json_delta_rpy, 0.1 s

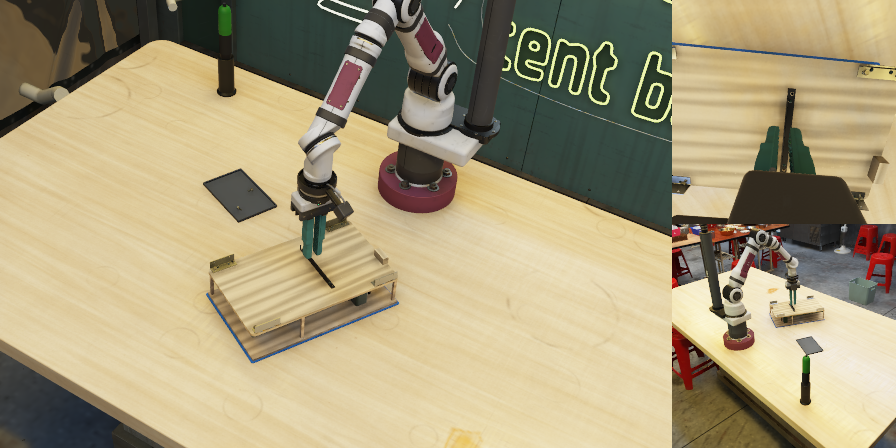R 395 -24 107, 1 -1 -100, -88 47 -2, 10. Camera 1498 624 1301, -66 -36 -66, -52 85 5

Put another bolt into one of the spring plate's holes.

{"arm": {"position": {"x": -6.7, "y": -16.4, "z": 3.7}, "rotation": {"roll": 0.3, "pitch": -0.5, "yaw": 0.4}, "grip": 0.18}}
